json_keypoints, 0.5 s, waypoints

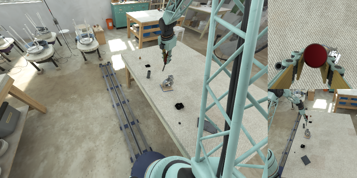R 886 85 314, 25 -23 -94, -72 -70 -2, 35. Base. Head 12 50. Camera 55 226 820, 63 13 -77, 21 -98 0
{"arm": {"points": [856.3, 113.1, 426.5, 905.3, 104.4, 314.0, 866.2, 66.3, 313.1]}, "base": [0.0, 0.0, 0.000], "head": [0.210, 0.874]}

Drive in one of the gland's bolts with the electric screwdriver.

{"arm": {"points": [831.8, 56.7, 455.1, 867.4, 24.3, 343.5, 831.2, 8.2, 343.6]}, "base": [0.3, 0.1, 0.000]}
